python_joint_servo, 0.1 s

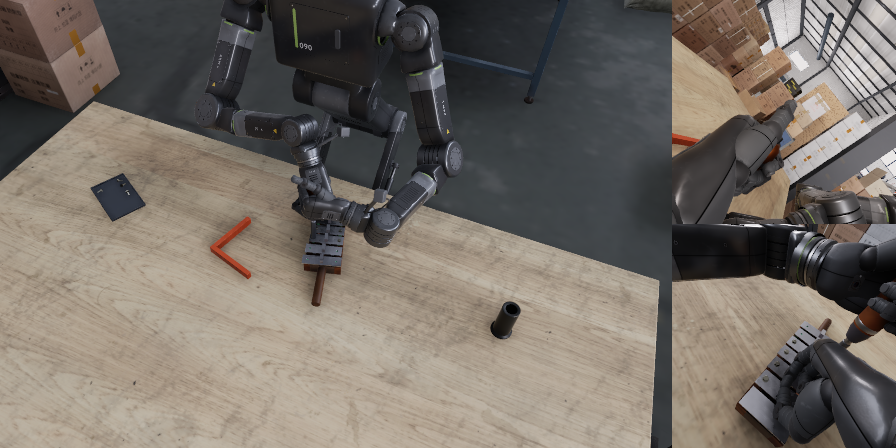R joints 40 7 -71 106 20 -74 54, 343 151 46, -13 22 -97, 85 52 1, 0, tips 18 39 105, 19 50 107, 7 44 65, -10 42 57, -21 41 52. L joints 20 26 -15 87 130 -74 6, 406 100 212, -56 -81 18, -83 55 -11, 0, tips 68 -94 79, 22 -32 70, 5 -30 61, -12 -28 58, -29 -50 72. Torso joints 283. Base. Camera 1167 517 1083, -58 -25 -77, -40 91 1
right.servo_j([0.702, 0.125, -1.233, 1.857, 0.353, -1.298, 0.941])
right.gripper.move(0.000)
right.move_thumb(0.018, 0.039, 0.105)
right.move_index(0.019, 0.050, 0.107)
right.move_middle(0.007, 0.044, 0.065)
right.move_ring(-0.010, 0.042, 0.057)
right.move_little(-0.021, 0.041, 0.052)
left.servo_j([0.353, 0.458, -0.254, 1.519, 2.264, -1.287, 0.111])
left.gripper.move(0.000)
left.move_thumb(0.068, -0.094, 0.079)
left.move_index(0.022, -0.032, 0.070)
left.move_middle(0.005, -0.030, 0.061)
left.move_ring(-0.012, -0.028, 0.058)
left.move_little(-0.029, -0.050, 0.072)
torso.move(0.283)
base.move(0.000, 0.000, 0.000)

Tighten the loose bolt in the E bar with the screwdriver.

right.servo_j([0.699, 0.127, -1.236, 1.853, 0.352, -1.294, 0.940])
right.move_thumb(0.018, 0.043, 0.104)
right.move_index(0.020, 0.048, 0.106)
right.move_ring(-0.011, 0.042, 0.057)
left.servo_j([0.348, 0.453, -0.254, 1.506, 2.266, -1.292, 0.107])
left.move_thumb(0.064, -0.096, 0.080)
left.move_index(0.022, -0.035, 0.064)
left.move_middle(0.005, -0.033, 0.058)
left.move_ring(-0.012, -0.030, 0.054)
